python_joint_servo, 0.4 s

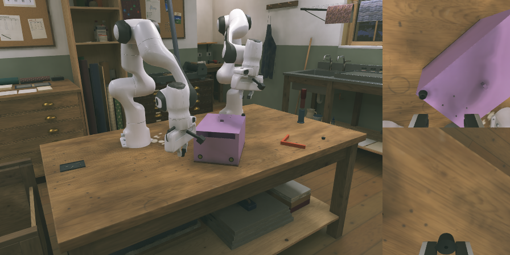R joints -4 14 5 133 2 32 -31, 582 -347 135, 1 3 -100, 51 -86 -2, 20. L joints 19 -12 11 140 15 48 24, 456 107 287, 0 -17 -99, 6 -98 17, 39. Camera 1519 -845 592, -82 48 -32, 51 86 -3
right.servo_j([-0.062, 0.247, 0.081, 2.327, 0.030, 0.561, -0.546])
right.gripper.move(0.020)
left.servo_j([0.326, -0.215, 0.200, 2.451, 0.261, 0.836, 0.416])
left.gripper.move(0.039)

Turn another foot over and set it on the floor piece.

right.servo_j([-0.119, 0.037, 0.149, 2.331, 0.329, 0.792, -0.803])
right.gripper.move(0.016)
left.servo_j([0.357, -0.103, 0.104, 2.284, 0.695, 0.830, 0.201])
left.gripper.move(0.036)
